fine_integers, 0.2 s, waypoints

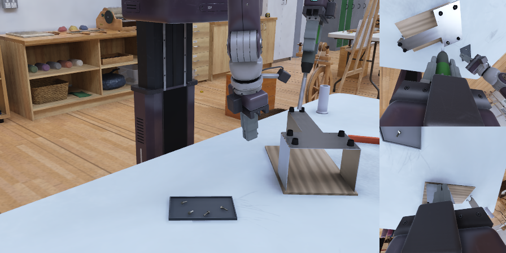R 404 -224 906, -8 27 -96, -93 32 17, 2. L 424 -10 1091, 7 -28 -96, 25 -92 29, 32. Base. Camera 944 -971 1231, -67 67 -32, 71 71 1
40413,-22359,90608,-17282,24782,4174,166,42390,-1002,109112,28245,3798,520,3184,0,0,0

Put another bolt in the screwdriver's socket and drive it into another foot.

41127,-17267,92550,-17698,22488,4724,0,41748,2772,109493,27058,3517,686,2219,-6,-15,-2
